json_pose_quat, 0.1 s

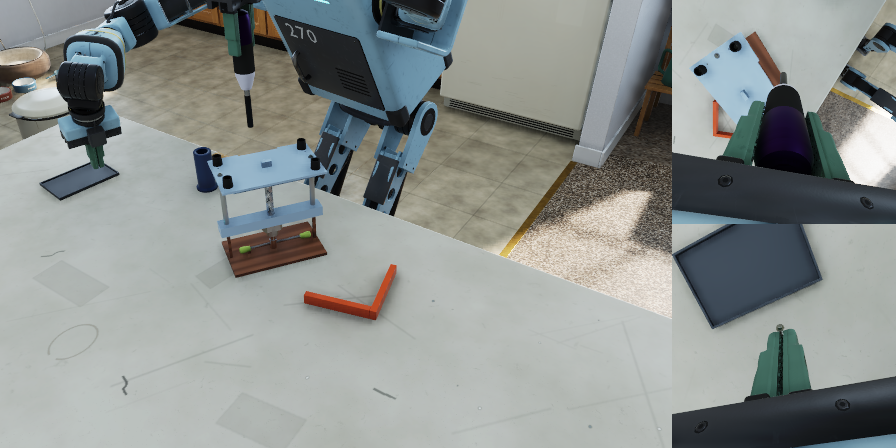R 607 -205 76, -5 -23 -97, -98 22 0, 2. L 472 157 383, 0 -2 -100, -95 -32 1, 37. Base. Camera 1160 980 762, -61 -54 -58, -66 75 -1
{"right": {"position": [0.607, -0.205, 0.076], "rotation": [0.094, 0.620, -0.776, 0.075], "gripper": 0.002}, "left": {"position": [0.472, 0.157, 0.383], "rotation": [0.007, 0.813, -0.583, 0.004], "gripper": 0.037}, "base": [0.000, 0.000, 0.000]}

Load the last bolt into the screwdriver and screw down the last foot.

{"right": {"position": [0.591, -0.171, 0.086], "rotation": [0.121, 0.707, -0.686, 0.127], "gripper": 0.000}, "left": {"position": [0.475, 0.127, 0.364], "rotation": [0.008, 0.823, -0.569, 0.008], "gripper": 0.001}}
